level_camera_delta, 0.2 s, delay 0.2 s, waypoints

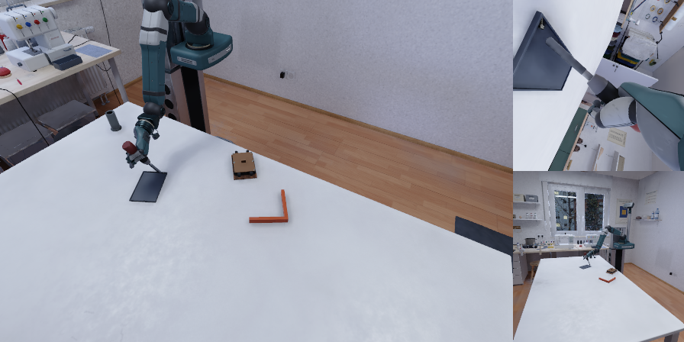R -452 664 685, -71 38 -59, 60 -10 -79, 0, tips 35 65 102, 20 40 65, 6 40 64. Base. Camera 780, 1 71 70, 100 -2 0

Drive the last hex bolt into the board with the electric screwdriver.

R480530500518513474500t500501500i500509493m500506496 B501500500
